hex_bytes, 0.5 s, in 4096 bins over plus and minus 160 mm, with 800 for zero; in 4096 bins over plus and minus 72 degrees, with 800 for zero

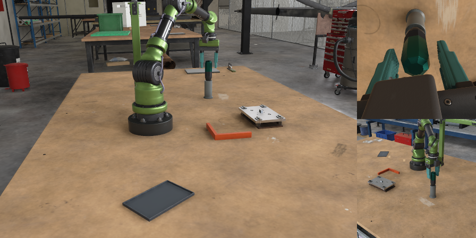R 143 274 1649, -1 100 0, 99 0 -11, 56. Camera 1199, -1 32 95, 100 2 0

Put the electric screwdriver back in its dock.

8027E865F800800800668
